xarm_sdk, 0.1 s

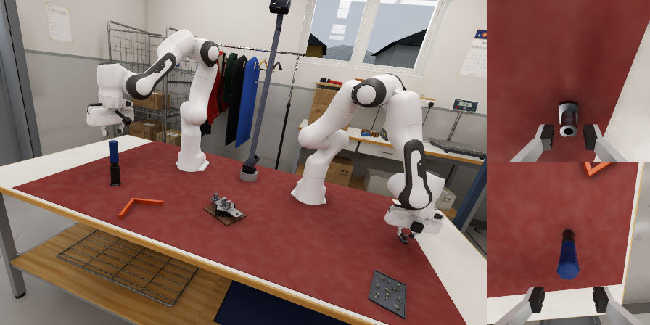R 450 -533 262, 0 0 -100, 99 -14 0, 56. L 227 777 36, 0 -1 -100, -11 99 -1, 34. Camera 1262 304 576, -90 -25 -35, -31 94 13
right.set_servo_cartesian([450.1, -533.4, 261.5, 180.0, -0.1, 82.0])
right.set_gripper_position(594)
left.set_servo_cartesian([226.6, 777.4, 35.8, -179.7, 0.0, -173.8])
left.set_gripper_position(362)

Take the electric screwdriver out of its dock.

right.set_servo_cartesian([450.1, -533.3, 261.6, 179.9, -0.1, 82.0])
left.set_servo_cartesian([225.8, 776.9, 27.5, -179.8, 0.1, -173.7])
